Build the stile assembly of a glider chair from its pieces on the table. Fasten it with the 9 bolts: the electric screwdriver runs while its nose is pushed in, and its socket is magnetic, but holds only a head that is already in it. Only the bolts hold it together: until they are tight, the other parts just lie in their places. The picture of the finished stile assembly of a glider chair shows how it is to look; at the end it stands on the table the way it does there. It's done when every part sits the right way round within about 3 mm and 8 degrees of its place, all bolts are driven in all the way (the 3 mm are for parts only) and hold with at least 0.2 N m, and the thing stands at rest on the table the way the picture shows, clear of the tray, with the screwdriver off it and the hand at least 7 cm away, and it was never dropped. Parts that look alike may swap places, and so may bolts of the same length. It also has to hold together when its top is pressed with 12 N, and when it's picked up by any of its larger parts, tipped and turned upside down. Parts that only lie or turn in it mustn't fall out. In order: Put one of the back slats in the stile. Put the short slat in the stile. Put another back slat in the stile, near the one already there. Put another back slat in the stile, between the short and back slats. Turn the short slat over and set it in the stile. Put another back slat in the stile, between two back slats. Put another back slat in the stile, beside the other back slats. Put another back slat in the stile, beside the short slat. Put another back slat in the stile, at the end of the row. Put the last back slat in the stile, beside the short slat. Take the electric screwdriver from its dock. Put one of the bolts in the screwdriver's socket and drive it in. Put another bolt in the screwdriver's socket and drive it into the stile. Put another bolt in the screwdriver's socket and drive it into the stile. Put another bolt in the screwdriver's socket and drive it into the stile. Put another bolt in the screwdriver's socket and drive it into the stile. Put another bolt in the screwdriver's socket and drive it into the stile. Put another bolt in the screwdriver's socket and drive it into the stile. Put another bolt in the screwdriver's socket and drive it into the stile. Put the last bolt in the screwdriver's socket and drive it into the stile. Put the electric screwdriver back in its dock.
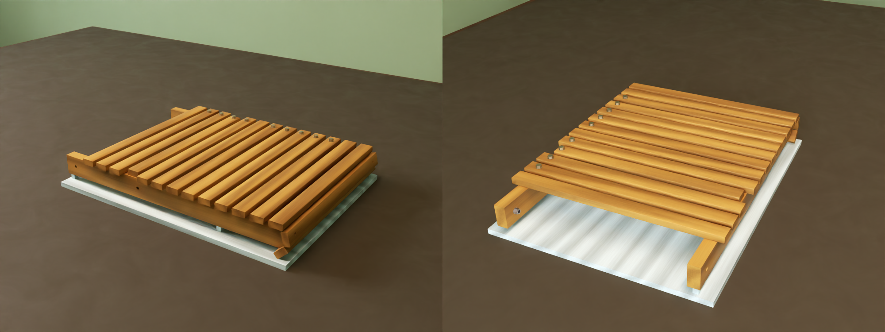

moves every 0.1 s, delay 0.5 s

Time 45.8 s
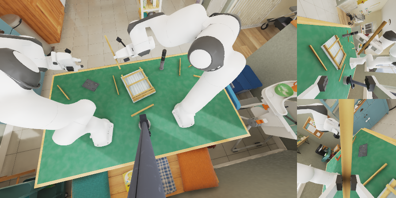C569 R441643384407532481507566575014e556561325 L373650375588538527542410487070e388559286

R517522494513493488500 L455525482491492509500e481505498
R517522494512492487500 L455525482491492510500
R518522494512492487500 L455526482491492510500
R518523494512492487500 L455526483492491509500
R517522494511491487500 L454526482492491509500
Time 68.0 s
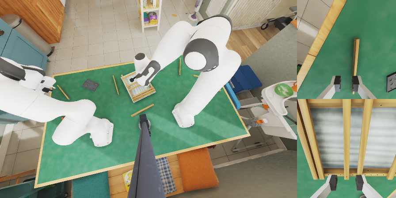C569 R485698371499600499454500589034e551563326 L276708359512599511569484571020e348585305

L500516501500500501500
L500511501
L500507501
L500506499
L500504499
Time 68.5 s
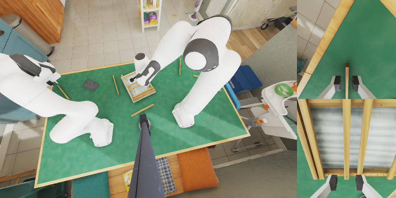C569 R485698371499600499454500589034e551563326 L273714371501600500570500572020e347594315

hold
hold
L500500500500500500480
hold
hold
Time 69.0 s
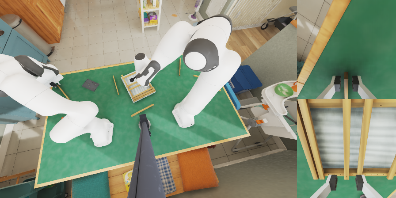C569 R485698371499600499454500589034e551563326 L273720371500600500570500572020e346596316

hold
hold
hold
hold
hold
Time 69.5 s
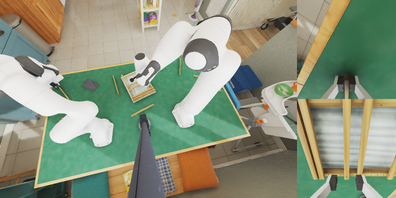C569 R485698371499600499454500589034e551563326 L273720371500600500570500572006e346596316

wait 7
R500500500500500500496
R498497501500498500500 L500495500
R495492502498496502500 L500488500
R489483503496494504500 L500479500
R484475505494491505500 L503475498500501499500
R479468507493488507500 L508474496500505498500
R477465508492487508500 L514476494500509497500
R475462509492486510500 L522478491500512495500
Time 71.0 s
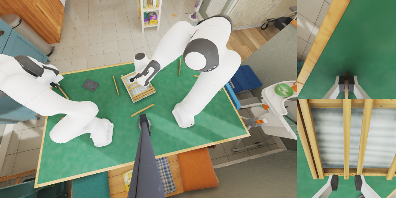C569 R484696372498600498451500587030e552563326 L273718371500600500570500572006e347595315

R474461509492486510500 L527480488500515494500
R475462509493486511500 L530480486500517493500
R475463508493487511500 L532480486500518493500
R476463508493487512500 L532479486500518493500
R475463508493487512500 L532480487500518492500
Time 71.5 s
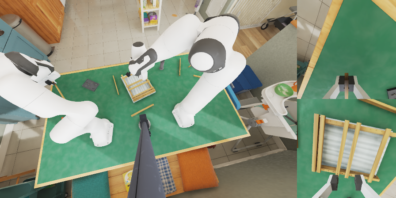C569 R473680375487598484433503574030e555561324 L279705369504600500578497563006e352584309

R475462508494487513500 L532480488500518492500
R476462509494487513500 L532480488501518492500
R476462509495488514500 L531480488502518493500
R476463509495489514500 L531481488502518493500
R476462508495489514500 L531481490502518492500
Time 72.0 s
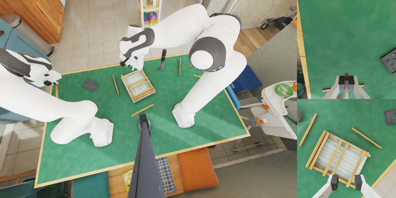C569 R460659379473591467416495554030e555561326 L295694361515599498593486534006e360573300

R477464508495489514500 L531481490503517492500
R478472505496491513500e489507510 L531481490503517492500
R480484500497494510500 L531481491504517492500
R484496494498496506500 L530482491504517491500
R490505494 L530482492504517491500
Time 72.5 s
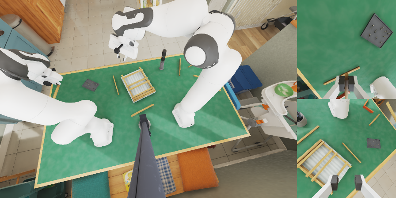C569 R447639383461579452409477535030e553564331 L312684355526596494597474501006e371565293

R494507495 L531482492505517491500
L531482493506517492500
R500500499 L530482494506516492500
L530483495506516491500
L530483495506516491500
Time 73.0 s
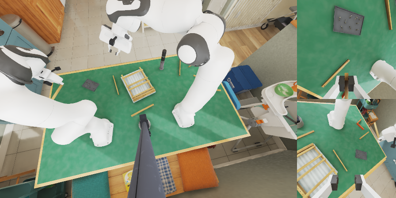C569 R438631383456571444410464526030e548566335 L328674350538592491587462468006e383560287

L530483495507516491500
L530483495507515491500
L530483496507515491500
L530483496508515491500
L530484497509515490500e517500492
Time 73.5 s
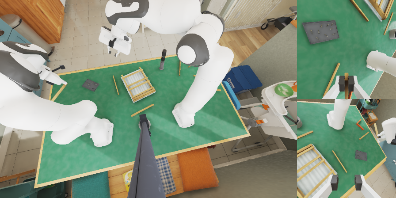C569 R437632382456570444410464526030e548566335 L345665346548587489566456440006e394557281

L529484497509515490500
L529484498509514491500
L529484499509514491500
L529484500510514490500
L529485500510513490500
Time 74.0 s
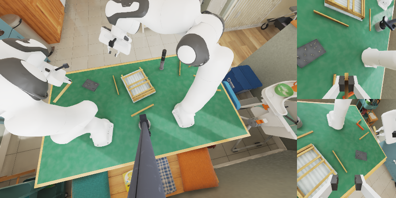C569 R437632382456570444410464526030e548566335 L360656344557581486539459418006e403557275

L528485500510513490500
L528485501510513490500
L528485501511513490500
L529485501512512490500
L528486501512512490500
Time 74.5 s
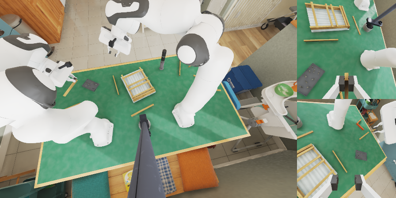C569 R437632382456570444410464526030e548566335 L376648343566573484509471405006e410557269

L528486502512511490500
L528486503512511490500e505501494
L528486504512511490500
L528486505512511490500
L527486505513510489500
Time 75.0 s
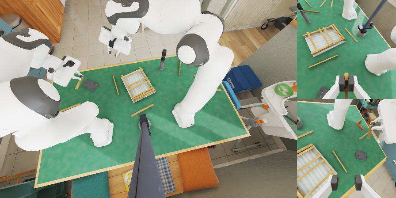C569 R437632382456570444410464526030e548566335 L391640343574565482482492402006e413558264

L527487505513509489500
L527488506513509490500
L527488506513509490500
L527487507514508490500
L527488507514508489500e501500498
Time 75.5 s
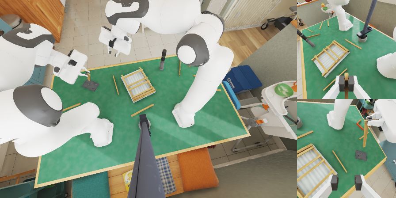C569 R437632382456570444410464526030e548566335 L406633345581555480464520409006e414559260

L527489507514508490500
L526490507513507490500
L524490506512506491500
L520491506510506492500
L515493505508504494500
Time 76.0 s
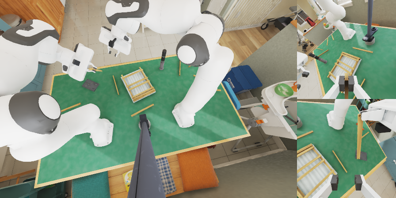C569 R437632382456570444410464526030e548566335 L421627348587545478456549425006e414559258

L509496503505503496500
L505498501503501498500
hold
hold
hold
